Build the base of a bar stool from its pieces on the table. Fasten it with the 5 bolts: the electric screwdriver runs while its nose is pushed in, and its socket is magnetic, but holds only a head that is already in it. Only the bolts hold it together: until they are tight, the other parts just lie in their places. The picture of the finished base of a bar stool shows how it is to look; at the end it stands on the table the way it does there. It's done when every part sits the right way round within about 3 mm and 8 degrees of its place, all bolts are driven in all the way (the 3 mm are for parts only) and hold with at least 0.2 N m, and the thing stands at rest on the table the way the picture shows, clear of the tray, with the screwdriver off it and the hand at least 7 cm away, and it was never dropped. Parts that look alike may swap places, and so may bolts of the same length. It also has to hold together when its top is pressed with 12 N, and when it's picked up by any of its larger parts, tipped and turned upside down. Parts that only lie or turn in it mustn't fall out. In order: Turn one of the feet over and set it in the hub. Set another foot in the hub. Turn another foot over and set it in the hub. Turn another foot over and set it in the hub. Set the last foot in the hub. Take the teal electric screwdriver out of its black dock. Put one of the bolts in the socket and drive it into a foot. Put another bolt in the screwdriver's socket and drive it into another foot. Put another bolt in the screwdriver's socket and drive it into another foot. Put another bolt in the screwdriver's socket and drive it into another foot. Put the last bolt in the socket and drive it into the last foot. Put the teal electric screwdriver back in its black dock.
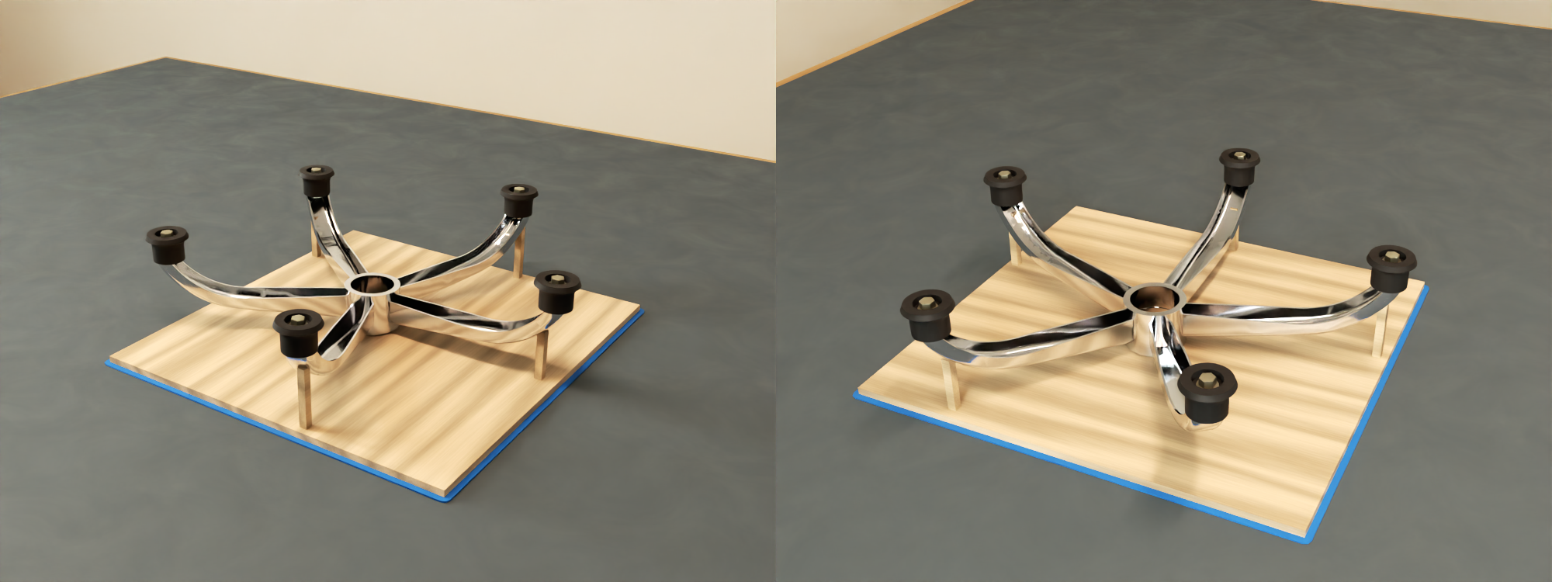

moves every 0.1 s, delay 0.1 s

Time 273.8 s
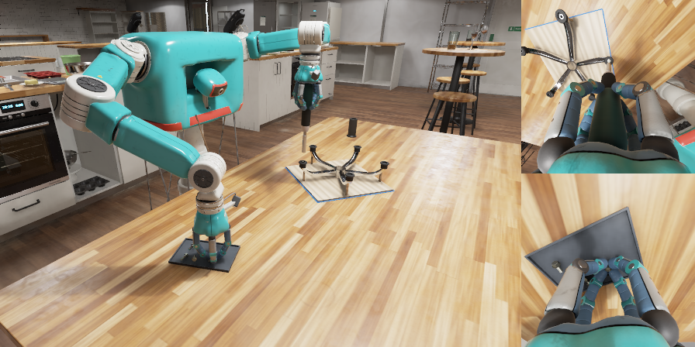C524 R470623408500600500516500401007t500490623i510500624m500510624r490500624e408536423 L535558514500600499436499423025t500516622i516500622m500478622r477500622e548508586

Lt499481489i473498482m497532479r532498479
Lt499481489i473498482m497533479r533498479
Lt499481489i473498482m497533479r533498479
Lt499481489i473498482m497533479r533498479
Lt499481489i473498482m497533479r533498479
Lt499481489i473498482m497532479r533498479
Lt499481489i473498482m497533479r533498479
Rt500503499 Lt499481489i473498482m497533479r533498479
Lt499481489i473498482m497533479r533498479
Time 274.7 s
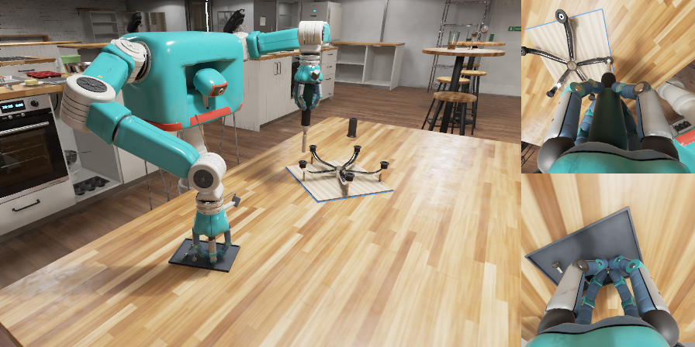C524 R470623408499600500516500401007t500490623i510500623m500510623r490500623e408536423 L535558514500600499436499423025t500516622i516500622m500478622r477500622e548508586

Lt499481489i473498482m497533479r533498479
Lt499481489i473498482m497533479r533498479
Lt499481489i473498482m497533479r533498479
Lt499481489i473498482m497533479r533498479
Lt499481489i473498482m497533479r533498479
Lt499481489i473498482m497533479r533498479
Lt499481489i473498482m497533479r533498479
Lt499481489i473498482m497533479r533498479
Lt499481489i473498482m497533479r533498479
Lt499481489i473498482m497533479r533498479
Lt499481489i473498482m497533479r533498479
Lt499481489i473498482m497533479r533498479
Lt499481489i473498482m497533479r533498479
Lt499481489i473498482m497533479r533498479
Lt499481489i473498482m497533479r533498479
Lt499481489i473498482m497533479r533498479
Lt499481489i473498482m497533479r533498479
Lt499481489i473498482m497533479r533498479
Lt499481489i473498482m497533479r533498479
Ri495499497 Lt499481489i473498482m497533479r533498479
Ri495499497r506499496 Lt499481489i473498482m497533479r533498479
Ri495499497r506499496 Lt499481489i473498482m497533478r533498478
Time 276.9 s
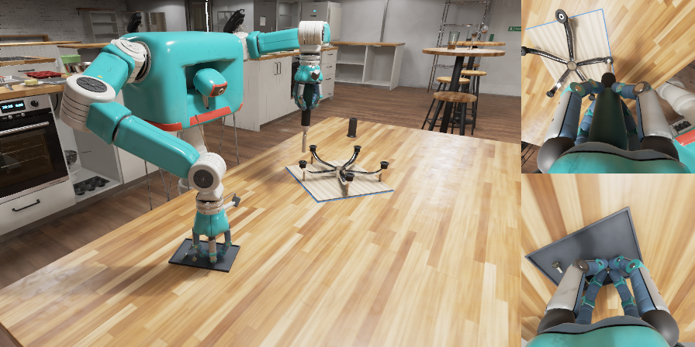C524 R470623408499600500516500401007t500490623i510500623m500510623r490500623e408536423 L535558514500600499436499423025t500516622i516500622m500478622r477500622e548508586

Ri494499498r506499497 Lt499481489i473498482m497533478r533498478
Ri495499498r506499497 Lt499481489i473498482m497532479r533498479
Ri495499498r506499497 Lt499481489i473498482m497532479r533498479
R500496502i495499497r506499497 L498497499499501500500t499481489i473498482m497533479r533498479
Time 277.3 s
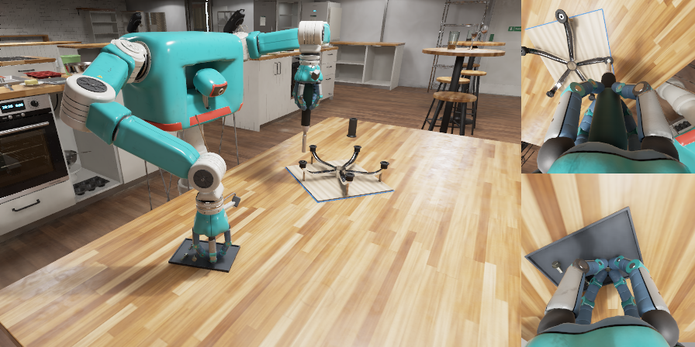C524 R470623409499600500516500401007t500490623i510500623m500510623r490500623e408536423 L535558514500600499436499423025t500516622i516500622m500478622r477500622e548508586

R501492505i495499497r506499497 L497499498497503500500t499481489i473498482m497533478r533498478
R504487513500499499500i495499497r506499497 L493507495492507501500t499481489i473498482m497533478r533498478
R507484522500498500500i495499498r506499497 L490516493487511503500t499481489i473498482m497532479r533498479
R510485532500497500500i495499498r506499497 L488527495482514504500t499481489i473498482m497532479r533498479
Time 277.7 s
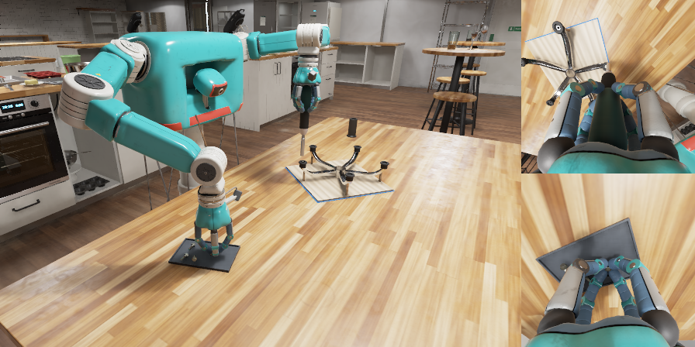C524 R472620413500600500517500401007t500490623i510500623m500510623r490500623e407535422 L533561512498600490430492429025t500516622i516500622m500478622r477500622e549510587

R511489540500495500500t500504498i495499498r506499497 L486536498477516506500t499481489i473498482m497533478r533498478
R512492546500493500500i495499498r506499497 L484542502474516507500t499481489i473498482m497533478r533498478
R514495548500493500500i495499498r506499497 L482544505472515508500t499481489i473498482m497532478r533498478
R516499549500492500500i495499498r506499497 L479543507470512509500t499481489i473498482m497532479r533498478
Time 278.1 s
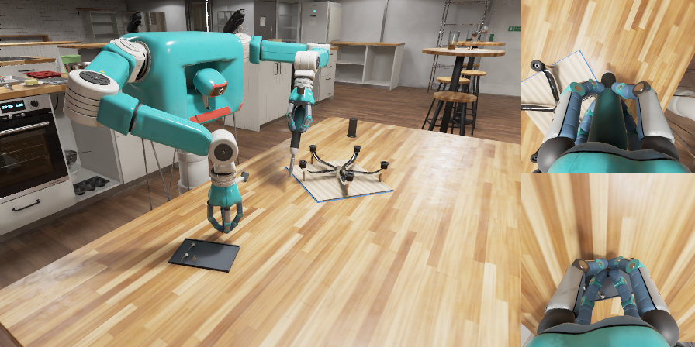C524 R477616430500600500525500403006t500490623i510500623m500510623r490500623e410533423 L526578510484590459419464454025t500516622i516500622m500478622r477500622e553526600

R517501548500492500500i495499497r506499497 L477541508469509510500t499481489i473498482m497532479r533498478
R516503547501492500500i495499497r506499497 L474539509468506510500t499481489i473498482m497533478r533498478
R513505544501492500500i495499497r506499497 L473535509469502509500t499481489i473498482m496533478r533498478
R508505532500494499500i496499498r506499497 L478526507476499507500t499481489i473498482m496532478r533498478
